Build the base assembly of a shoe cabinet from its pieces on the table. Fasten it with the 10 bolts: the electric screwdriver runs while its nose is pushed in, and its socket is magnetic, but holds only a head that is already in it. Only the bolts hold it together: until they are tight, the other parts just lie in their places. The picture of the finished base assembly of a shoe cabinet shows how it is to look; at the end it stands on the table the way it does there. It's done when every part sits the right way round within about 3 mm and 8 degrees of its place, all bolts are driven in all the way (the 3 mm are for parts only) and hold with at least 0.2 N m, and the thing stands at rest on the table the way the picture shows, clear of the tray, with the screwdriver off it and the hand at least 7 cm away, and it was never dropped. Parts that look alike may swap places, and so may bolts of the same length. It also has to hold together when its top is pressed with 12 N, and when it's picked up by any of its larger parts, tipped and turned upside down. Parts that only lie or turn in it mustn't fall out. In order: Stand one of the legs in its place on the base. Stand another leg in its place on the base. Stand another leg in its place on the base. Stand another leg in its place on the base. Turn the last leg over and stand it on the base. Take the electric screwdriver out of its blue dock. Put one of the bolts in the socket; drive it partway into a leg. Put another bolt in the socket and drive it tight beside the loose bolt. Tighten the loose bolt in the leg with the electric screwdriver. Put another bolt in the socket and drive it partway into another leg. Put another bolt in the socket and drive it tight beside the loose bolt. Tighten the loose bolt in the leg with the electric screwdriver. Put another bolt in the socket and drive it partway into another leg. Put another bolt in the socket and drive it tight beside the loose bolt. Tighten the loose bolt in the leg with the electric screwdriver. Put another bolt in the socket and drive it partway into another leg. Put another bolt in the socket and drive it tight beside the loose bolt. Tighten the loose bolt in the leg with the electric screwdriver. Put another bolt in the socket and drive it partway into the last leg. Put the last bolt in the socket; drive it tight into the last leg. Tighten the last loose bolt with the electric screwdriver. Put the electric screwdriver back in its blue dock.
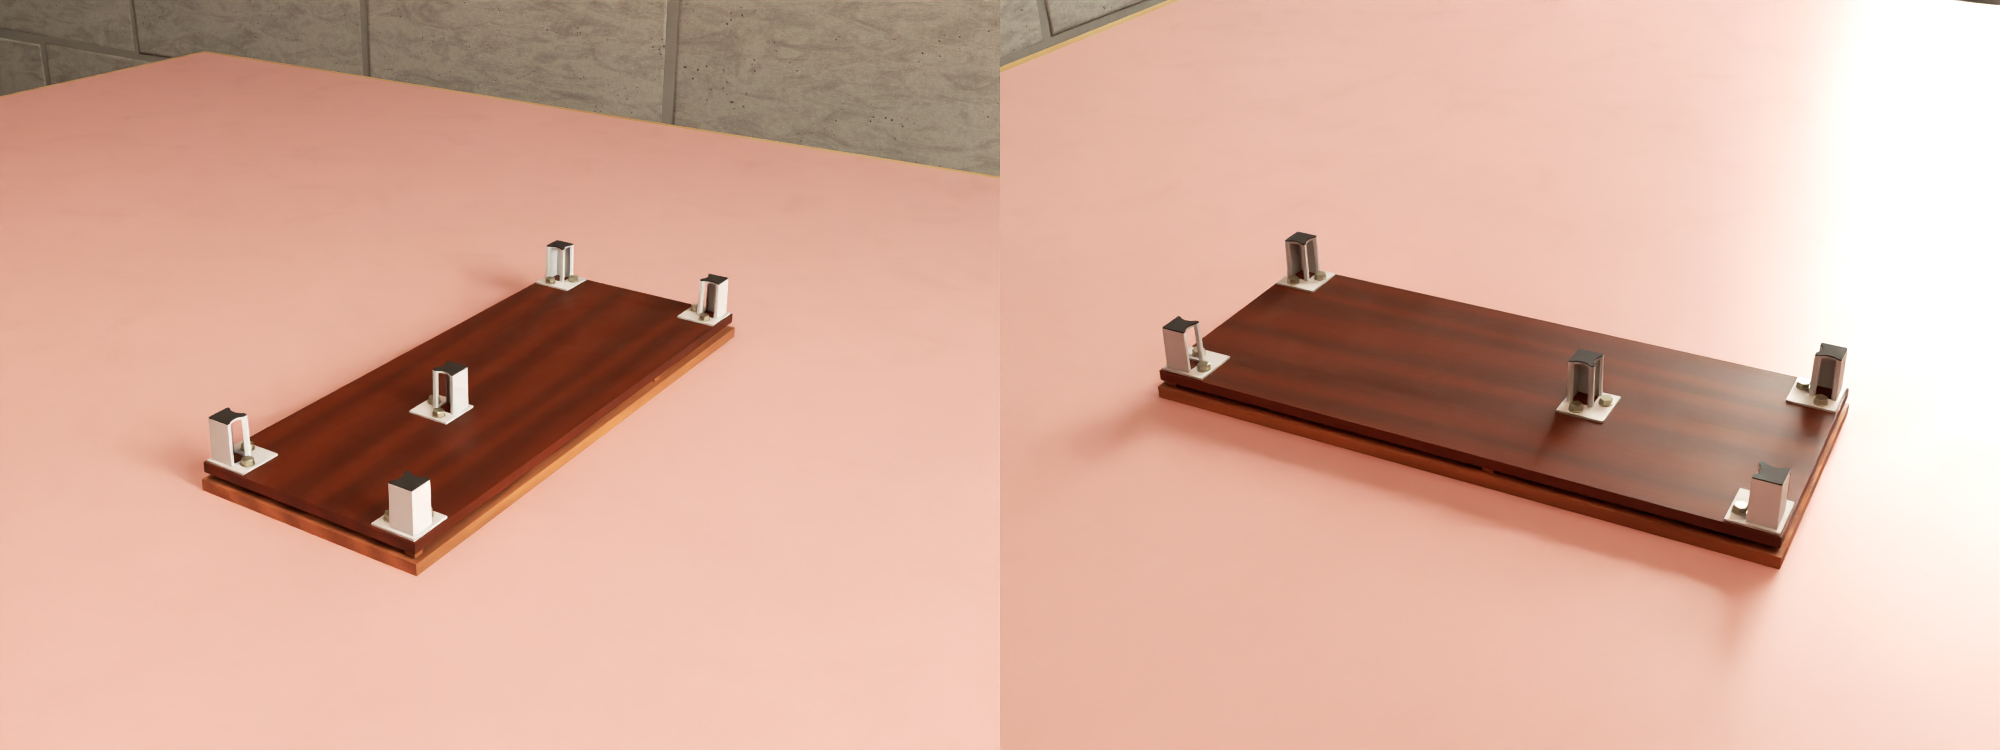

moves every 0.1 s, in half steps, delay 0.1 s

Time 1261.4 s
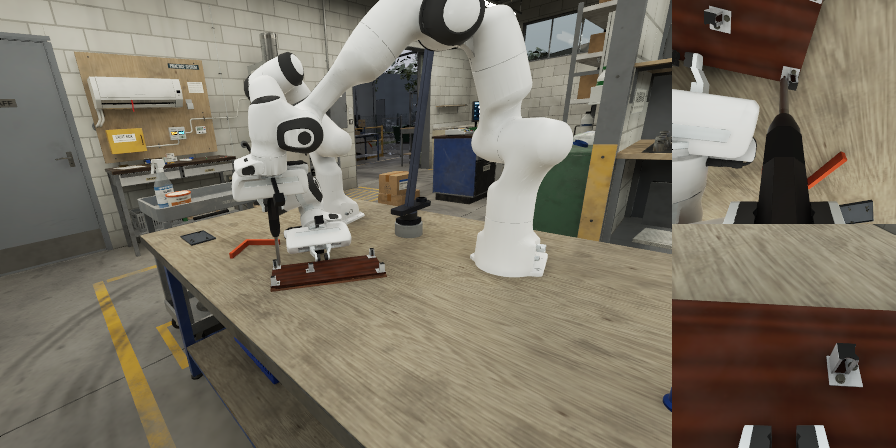C518 R482598470517555418402500480014e448464544 L450557468489596524407499463028e560454448

hold
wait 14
L500500500
L500502500
L500504500
L500504500
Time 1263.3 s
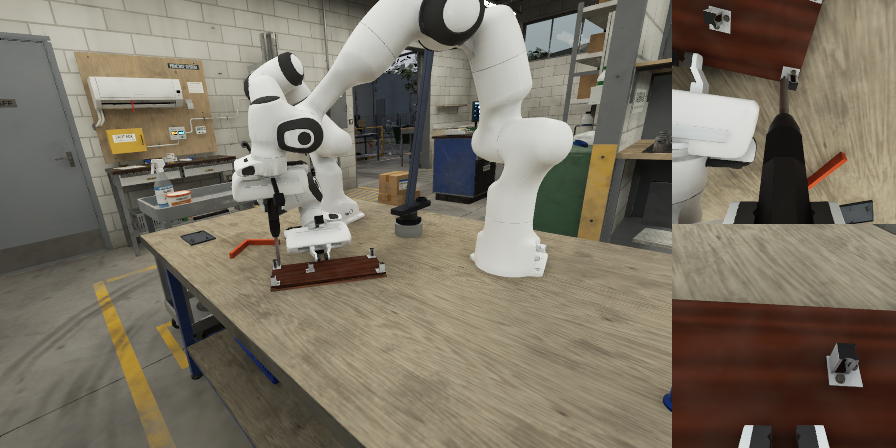C518 R482598470517555418402500480014e448464544 L450558468489596524407499463028e560454448

L500504500
L500504500
hold
L500502500
hold
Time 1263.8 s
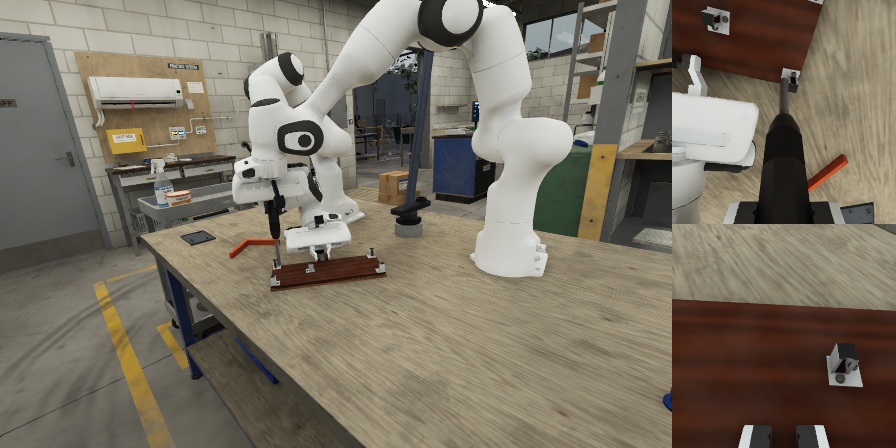C518 R482598470517555418402500480014e448464544 L450559468489596524407499464028e559455448

L500504500
L500506500
hold
L501504498
hold
hold
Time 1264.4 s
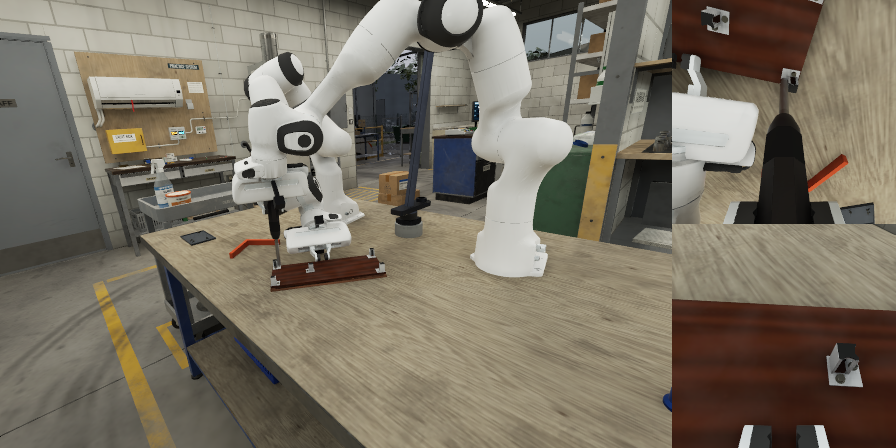C518 R482598470517555418402500480014e448464544 L450559468489596524407499464028e559455447

hold
L500504500
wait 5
Le498504477
hold
hold
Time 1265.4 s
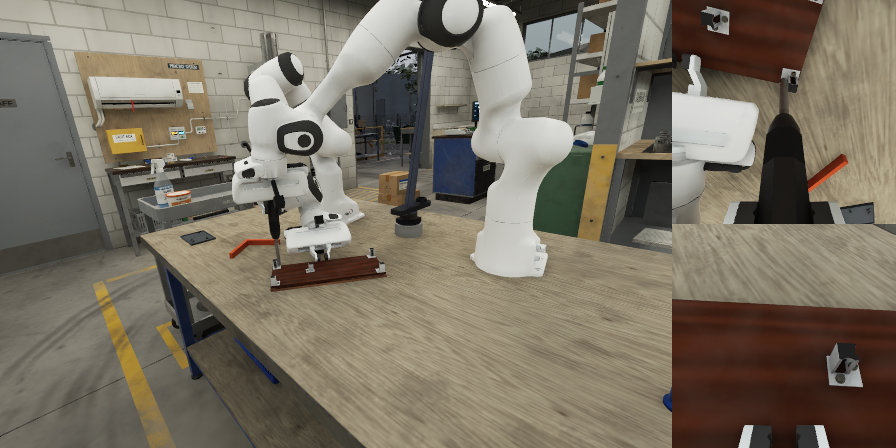C518 R482598470517555418402500480014e448464544 L450559468489597524407499463028e559455445

hold
hold
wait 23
L500506500
L500510500
L500512500
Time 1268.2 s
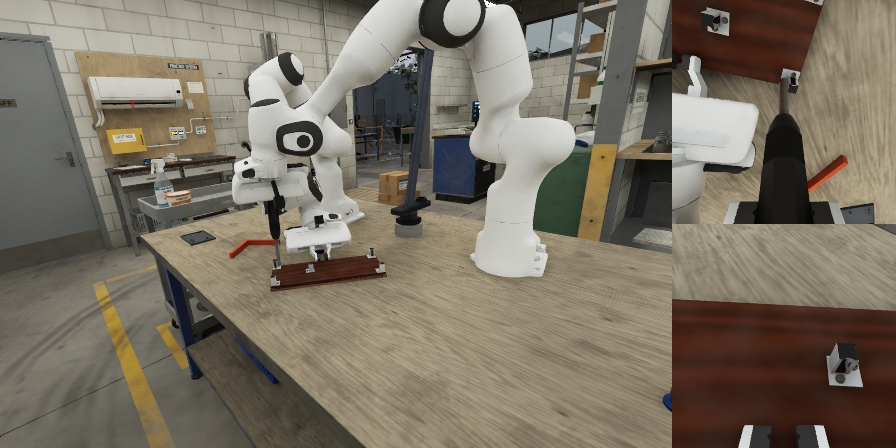C518 R482598470517555418402500480014e448464544 L450559468489596524407499463028e559455445

hold
L502510501
hold
L502512501
hold
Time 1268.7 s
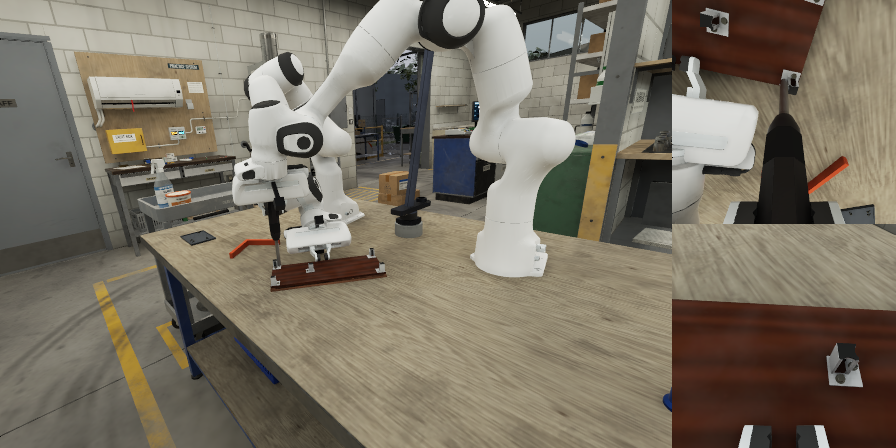C518 R482598470517555418402500480014e448464544 L450560468489596524407499463028e559455445

hold
L500510500
L500512500
hold
hold
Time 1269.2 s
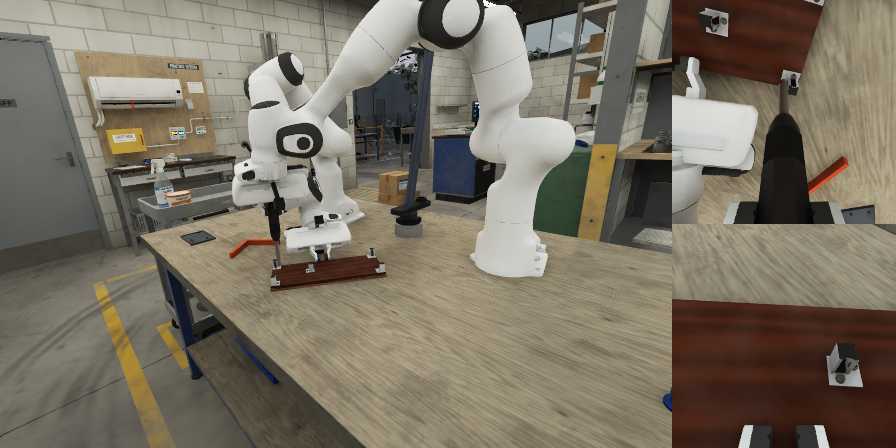C518 R482598470517555418402500480014e448464544 L450560468489596524407499464028e559456445

L502512501
hold
hold
hold
hold
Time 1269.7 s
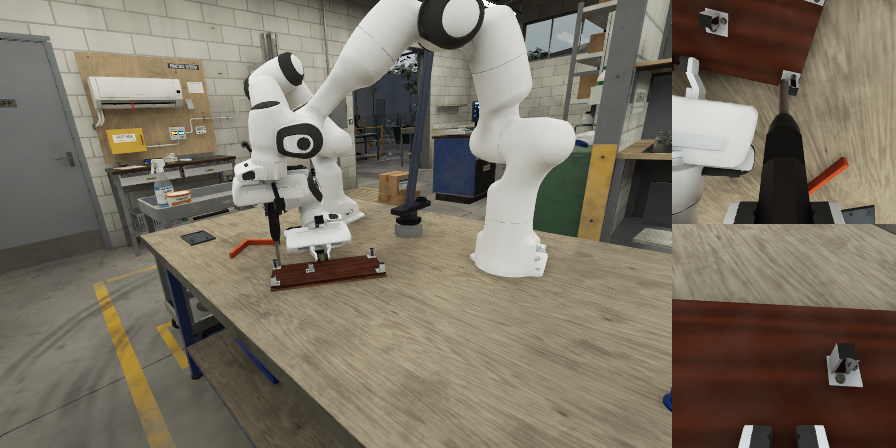C518 R482598470517555418402500480014e448464544 L450560468489596524407499463028e559456445

hold
L502512501
hold
hold
hold
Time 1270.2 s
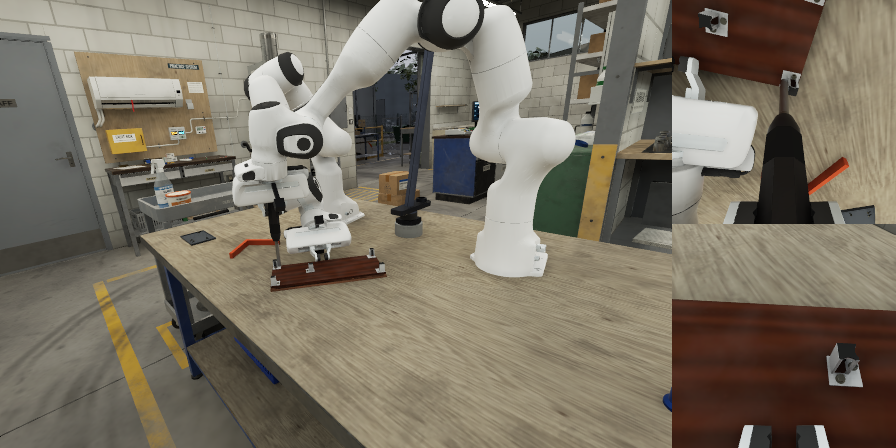C518 R482598470517555418402500480014e448464544 L450560468489596524407499463028e558456445

hold
hold
L500512500
hold
hold
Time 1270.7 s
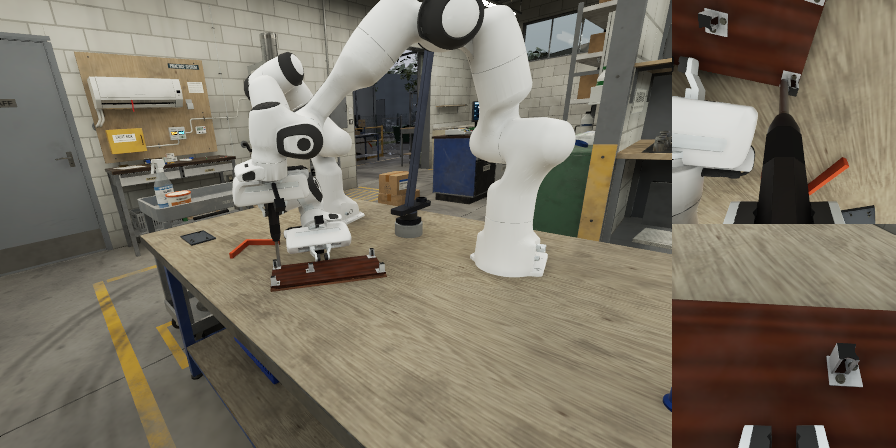C518 R482598470517555418402500480014e448464544 L450560468489596524407499464028e558456444

hold
hold
L502510501
hold
hold
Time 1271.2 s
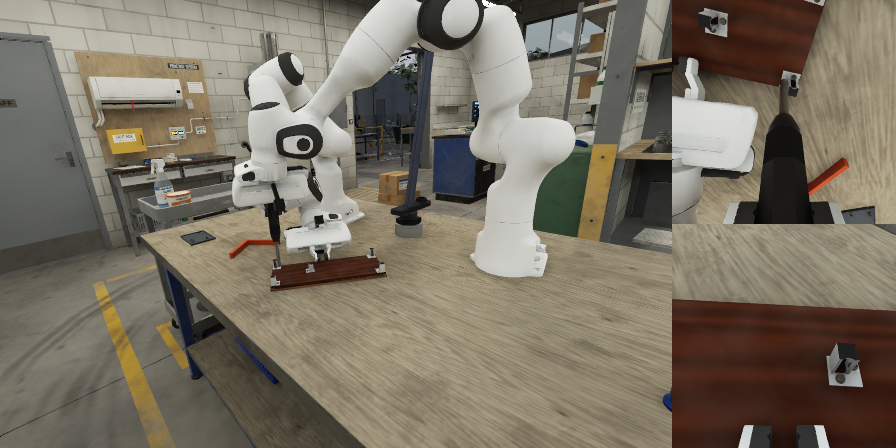C518 R482598470517555418402500480014e448464544 L450561468489596524407499463028e558456444

hold
hold
hold
Le495508468
hold
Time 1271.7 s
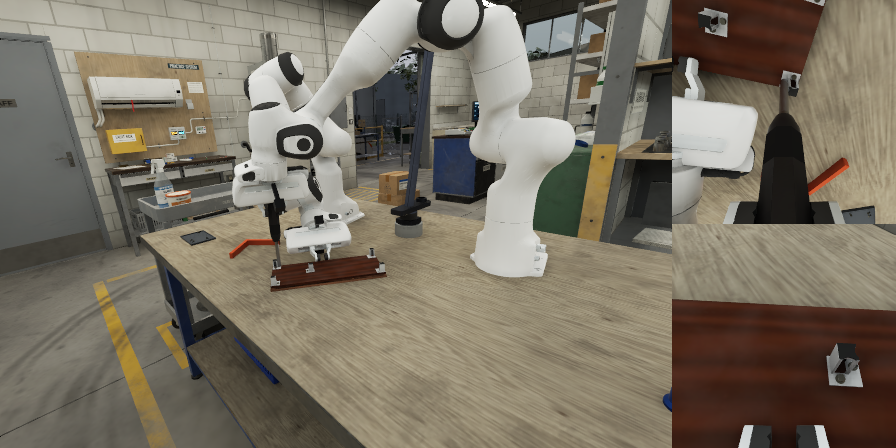C518 R482598470517555418402500480014e448464544 L450561468489597524407499463029e558456443

hold
hold
hold
L502506501
L502502501
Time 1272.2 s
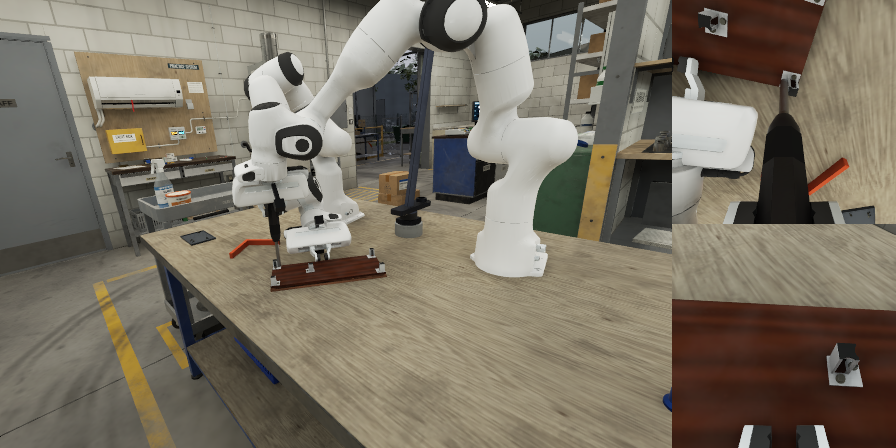C518 R482598470517555418402500480014e448464544 L450561468489596524407499463029e558456441

L502494501
L500486500
L499474497501500498500
L495460492
L489464483
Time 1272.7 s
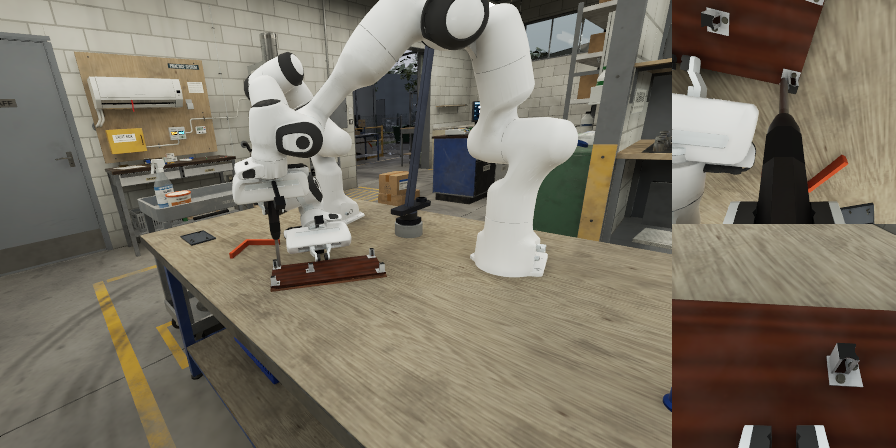C518 R482598470517555418402500480014e448464544 L450558468489596524407499463029e560455441

L488478482498500499500
L488490482
L492498490
hold
hold
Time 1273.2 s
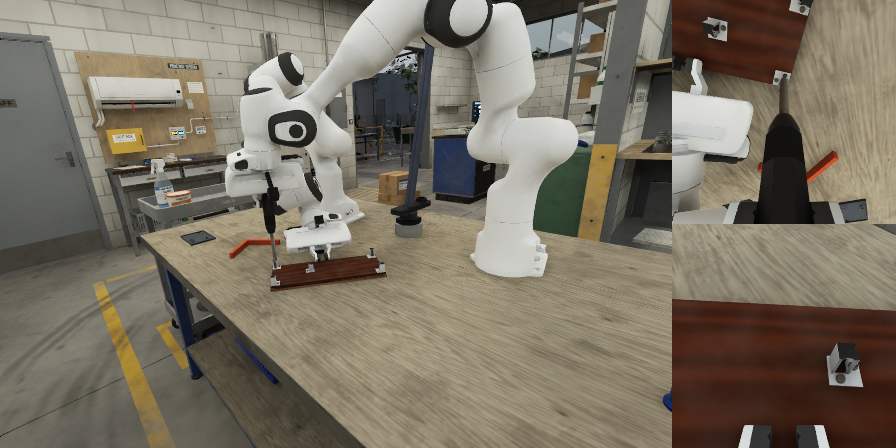C518 R482598470517555418402500480014e448464544 L447553464490597524407500463029e560455440

hold
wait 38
L500506500502500501500
L500518500504500500500
L500528500506500502500
L500518500
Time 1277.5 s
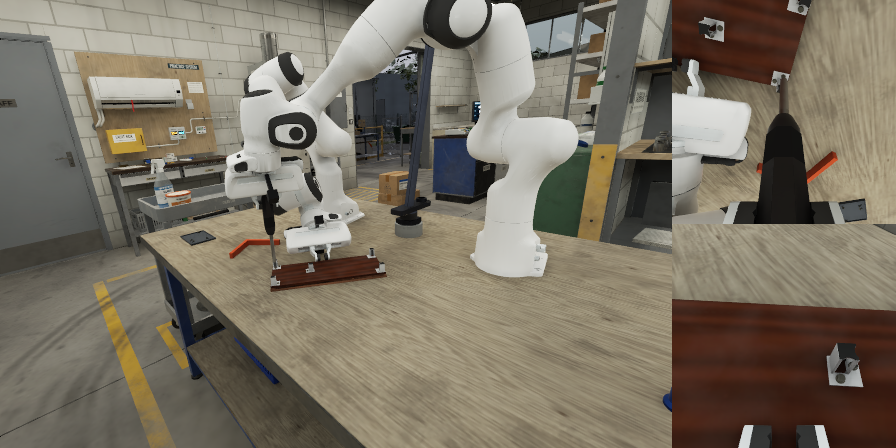C518 R482598470517555418402500480014e448464544 L447556464490596525407500463029e559456439

L500506500
hold
hold
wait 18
L500500500
L502506501500498500500
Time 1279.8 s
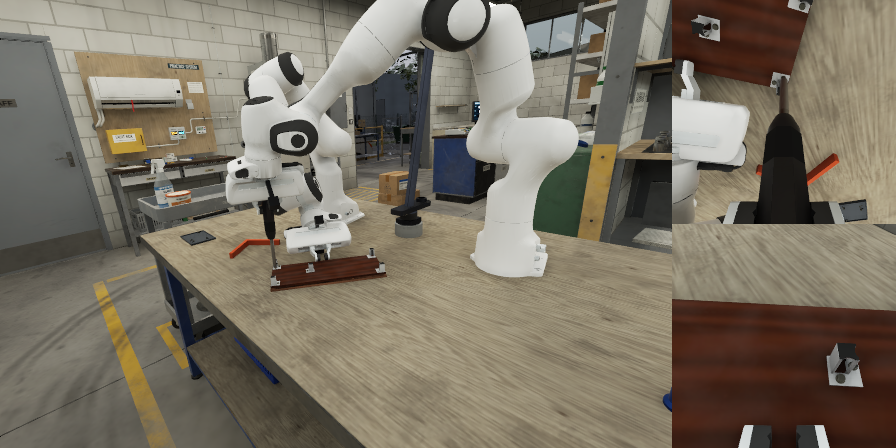C518 R482598470517555418402500480014e448464544 L447557464489596527407500463029e558457439

L502510501500496500500
L502516501
L500518500
L502520501
hold
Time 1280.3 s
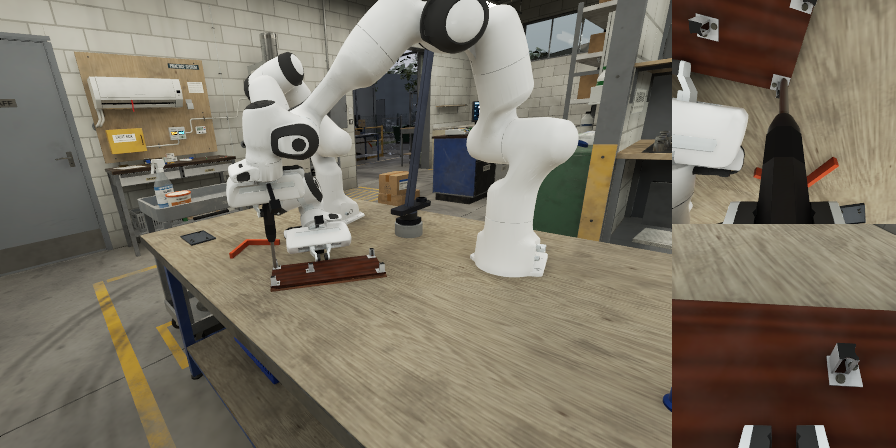C518 R482598470517555418402500480014e448464544 L447559464489596526408500462029e557458439

L503512499
hold
hold
hold
L500510500
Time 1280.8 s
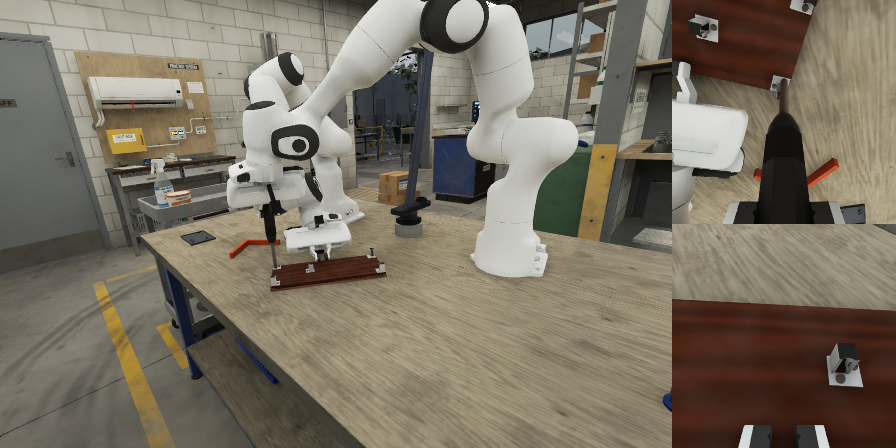C518 R482598470517555418402500480014e448464544 L447560464489596526408500462029e558457439

L500512500
hold
hold
L502510501
L502512501
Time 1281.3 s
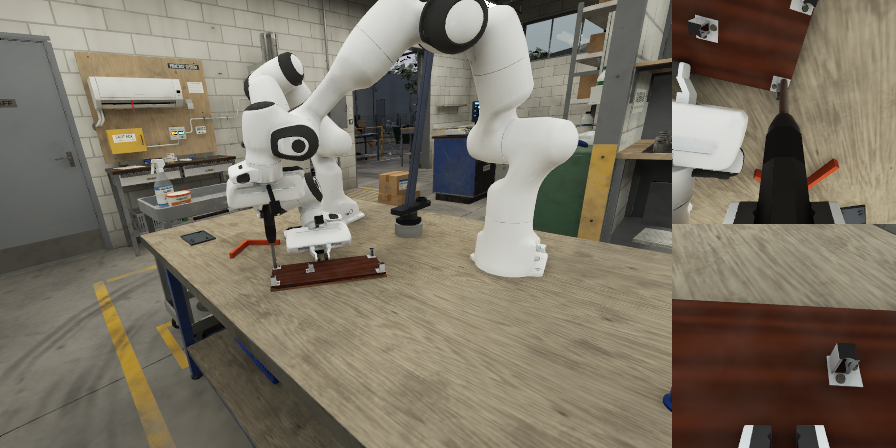C518 R482598470517555418402500480014e448464544 L447560464489596526408500462028e557458439

hold
hold
hold
hold
hold
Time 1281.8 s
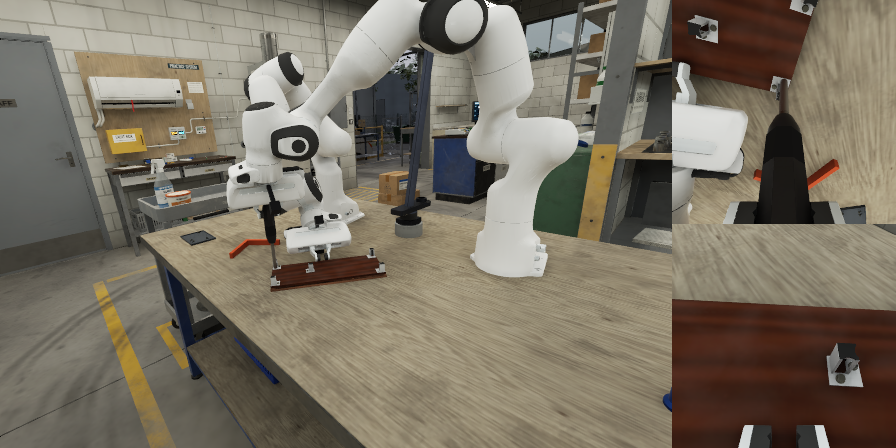C518 R482598470517555418402500480014e448464544 L447560464489596526408500462028e557458439

hold
hold
L502512501
hold
hold
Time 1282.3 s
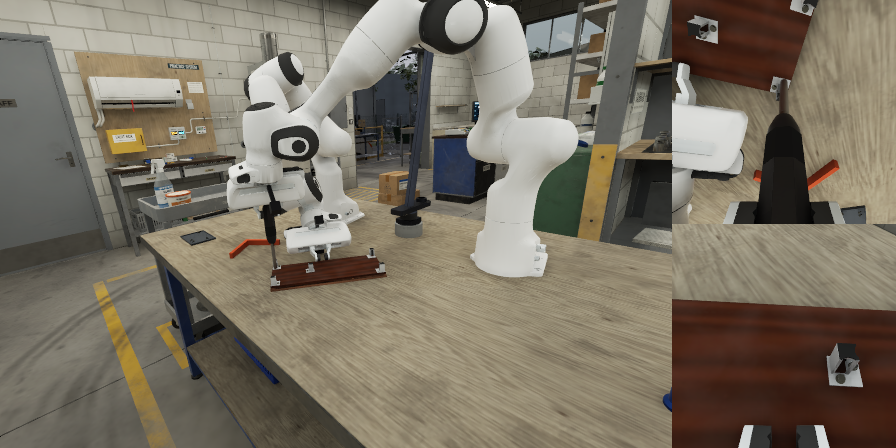C518 R482598470517555418402500480014e448464544 L447561464489596526408500462028e557458439

hold
L502512501
hold
hold
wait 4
Le496508481
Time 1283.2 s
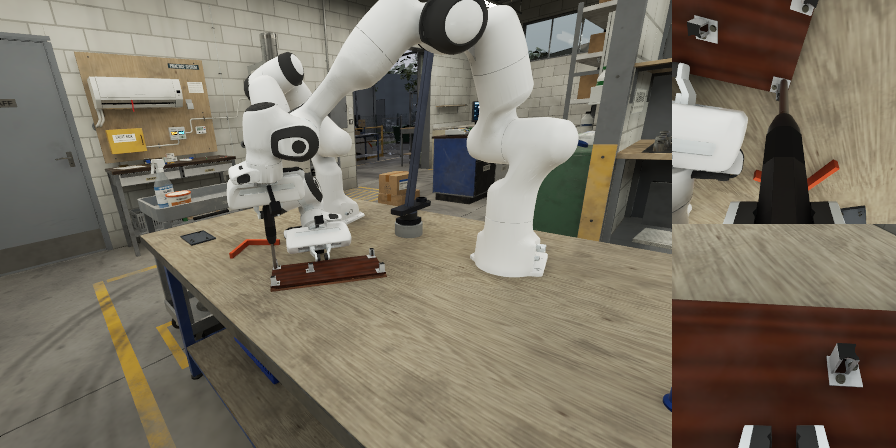C518 R482598470517555418402500480014e448464544 L447561464489596526408500462028e557458439

hold
hold
hold
hold
hold
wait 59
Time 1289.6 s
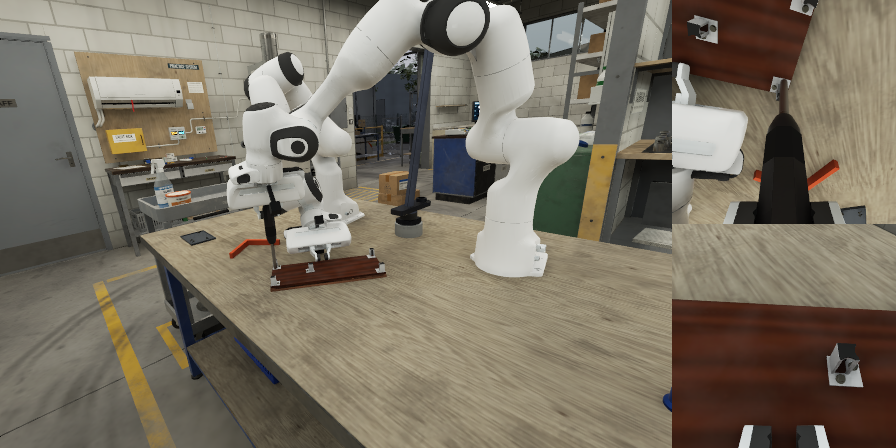C518 R482598470517555418402500480014e448464544 L447561464489596526408500462028e557458436

hold
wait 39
L502510501
L502508501
L502504501
L501498498
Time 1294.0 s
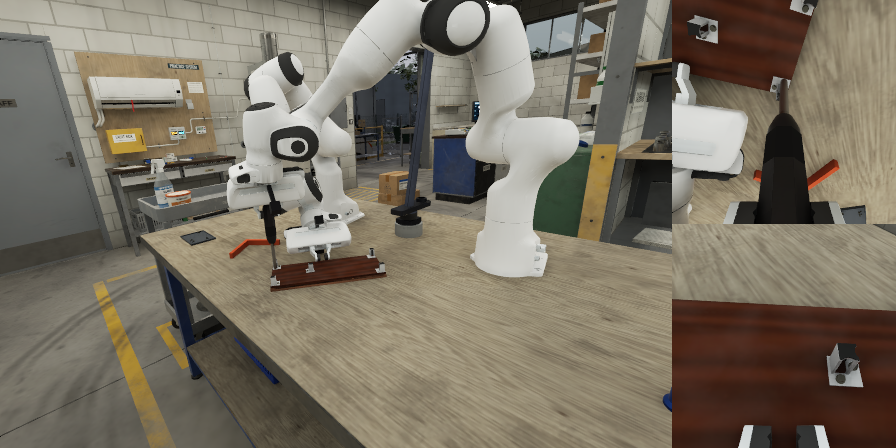C518 R482598470517555418402500480014e448464544 L447560464489596526408500462028e557458437

L501490498
L501478498
R501506503 L500462500
R502498504 L499450497
R505488508 L500454496
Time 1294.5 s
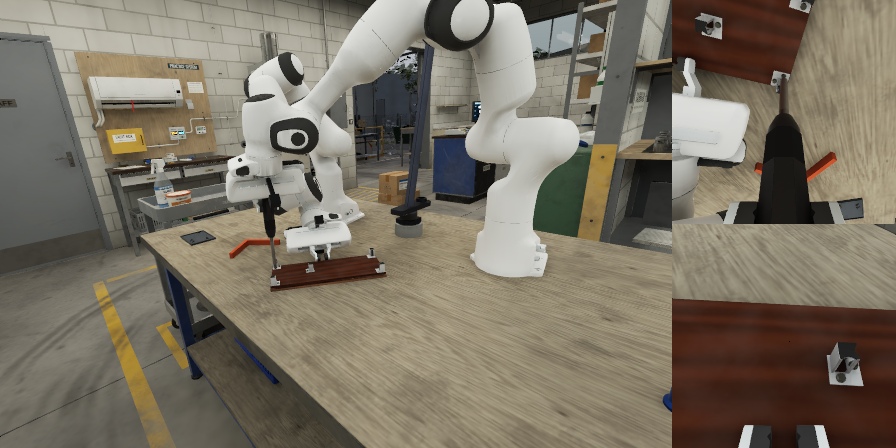C518 R482598471517556419402500480014e448464544 L447554463489596526408499462028e560456438

R512472515 L500464496
R516462530502498501500 L500476500
R512458544503492502500 L500488500
R501462558506484502503
R485468571508474503500
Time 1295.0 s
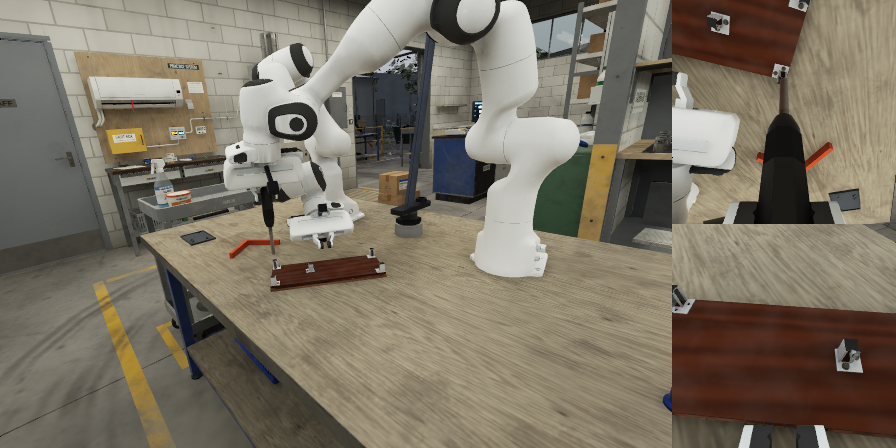C518 R484590478519557420403499477014e455456550 L448548463489596526408500462028e562454438

R466476578509466504500
R447480578513460506495
R436482577515456507494
R429484580515454510500
R427486584516454513500
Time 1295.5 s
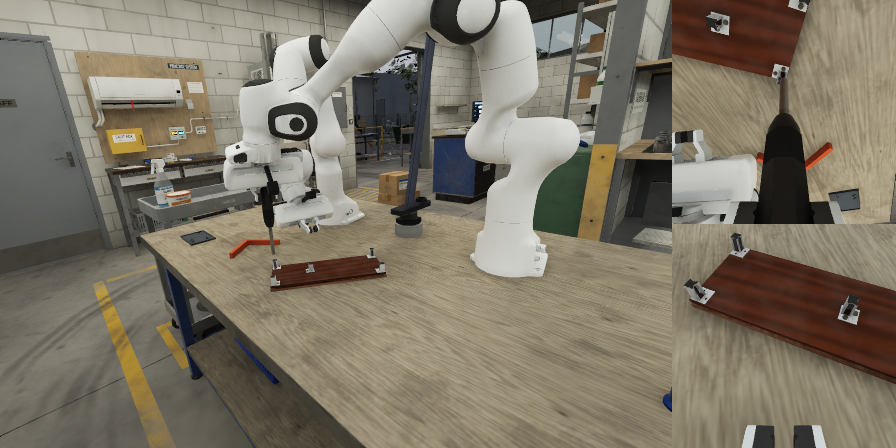C518 R471584500542567439418499442011e473443567 L448548463489596526408500462028e562454438

R425484583515450514500
R423482579516446515500
R419486577515442517500
R417490573513440520500
R413494568510440521500
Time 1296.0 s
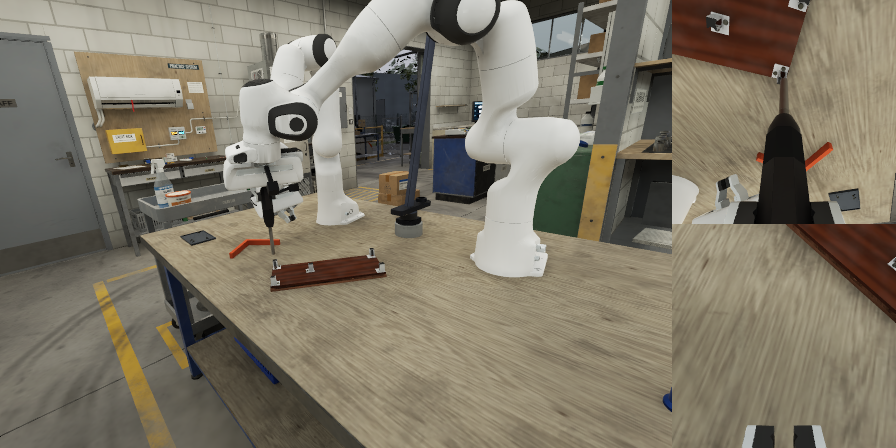C518 R452580519553579469451499413011e478441572 L448548463489596526408500462028e562454438

R408494562509438523500
R403500554506438523500
R399504546504440524500
R396510540500442522500
R392514535498442522500
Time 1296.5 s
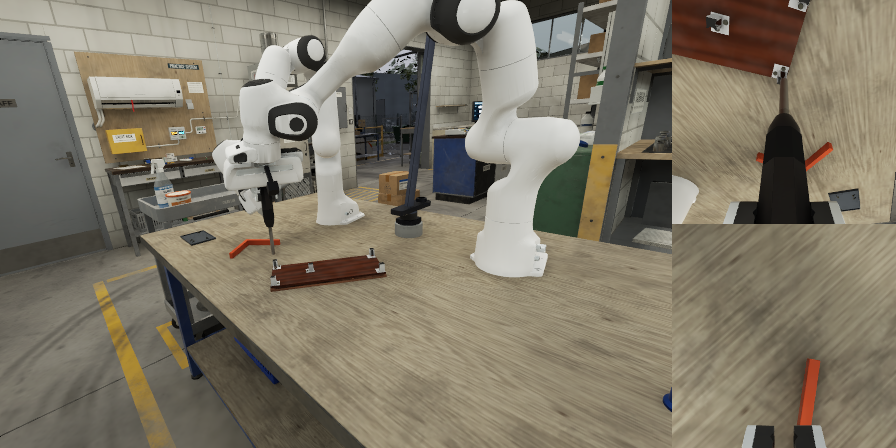C518 R425580534542591503510499400011e467443576 L448548463489596526408499462028e562454438

R391518532496444524500e438518519
R391518529495446523500
R390518526491448521500
R387520524491450518500
R387522524489452517500
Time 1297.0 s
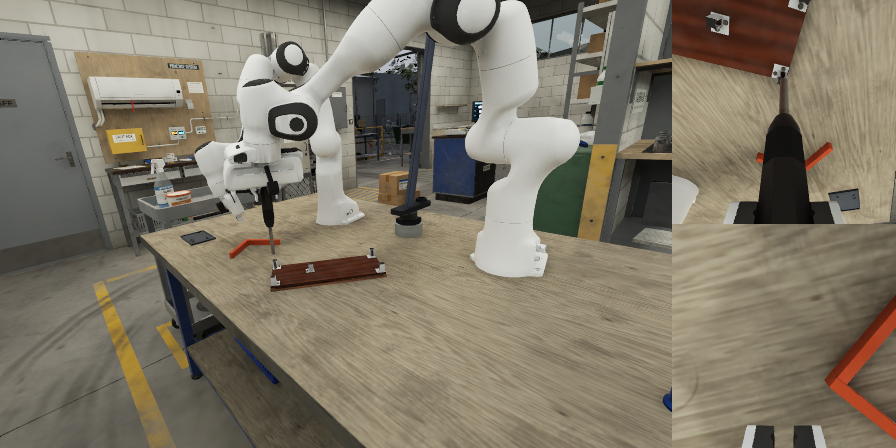C518 R399584541523596513552499415011e454447580 L448548463489596526408499462028e562454438

R388524523489454514500
R388524525489456514500
R390526526487458513500
R387526527487460513500
R389530524486460510500
